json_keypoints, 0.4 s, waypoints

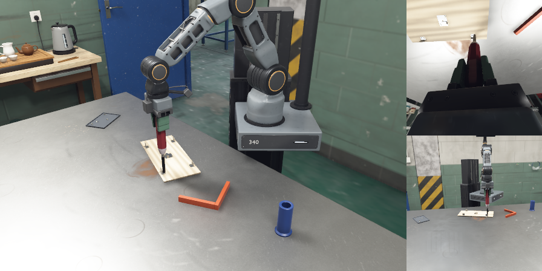R 287 -369 962, -2 2 -100, 83 55 0, 28. Base. Camera 1337 -184 1477, -88 -4 -47, -4 100 -2
{"arm": {"points": [289.3, -371.3, 1082.1, 267.1, -382.1, 962.2, 307.5, -355.3, 962.0]}, "base": [0.0, 0.0, 0.000]}

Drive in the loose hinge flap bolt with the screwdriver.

{"arm": {"points": [289.5, -374.5, 1082.1, 278.8, -377.0, 962.1, 295.5, -366.0, 962.1]}, "base": [-0.1, 0.0, 0.000]}
